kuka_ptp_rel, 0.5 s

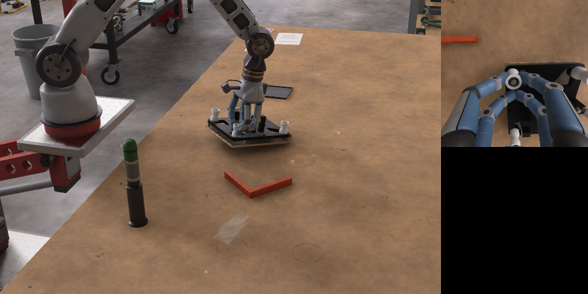R joints -16 37 107 -5 48 -117, 766 119 85, -18 -13 -97, -73 68 5, 13, tips 19 -16 146, 18 13 146, -18 6 146, -18 -3 146. Torso joints 375. Base. Camera 1271 -1524 928, -29 84 -46, 95 31 -4

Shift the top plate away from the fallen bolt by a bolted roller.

PTP_REL {A1 2.56, A2 -1.41, A3 5.84, A4 3.28, A5 -9.57, A6 -5.03}
GRIP(0.0)
SET_index({index_x 0.0, index_y -1.0, index_z 0.0})
